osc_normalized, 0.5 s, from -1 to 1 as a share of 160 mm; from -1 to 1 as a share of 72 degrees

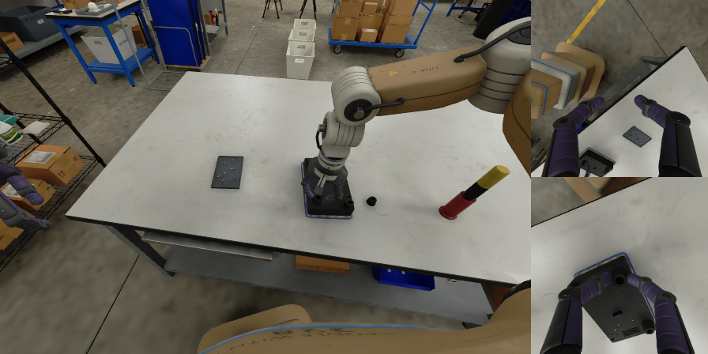R 388 -248 83, 1 1 -100, 71 71 1, 19, tips 0 -18 146, 0 18 146. L 370 290 277, 0 1 -100, 90 43 0, 44, tips 0 30 146, 0 -30 146. Base. Head -15 50. Camera 98 -20 580, 62 -17 -77, -26 -97 0

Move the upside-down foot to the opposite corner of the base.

[-0.001, 0.000, -0.058, 0.000, 0.000, 0.000, 0.93, 0.000, 0.000, 0.000, 0.000, 0.000, 0.000, 0.000, 0.000, 0.000, 0.000, 0.000, 0.000, 0.30, 0.000, 0.000, 0.000, 0.000, 0.000, 0.000, 0.000, 0.000, 0.000, 0.000, 0.000]
